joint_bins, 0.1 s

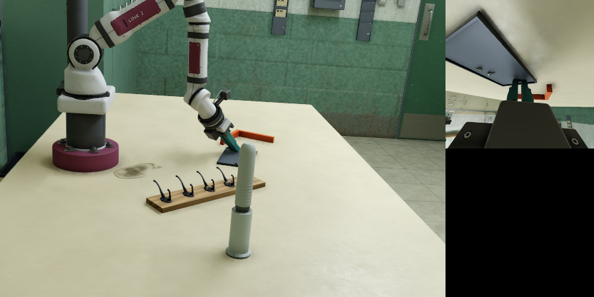R joints -3 48 130 125 50 -11, 407 138 777, 51 49 -71, -70 72 0, 6. Camera 238 -1351 1252, 9 95 -31, 99 -7 8

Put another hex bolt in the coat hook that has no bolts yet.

129 123 130 126 125 132 1
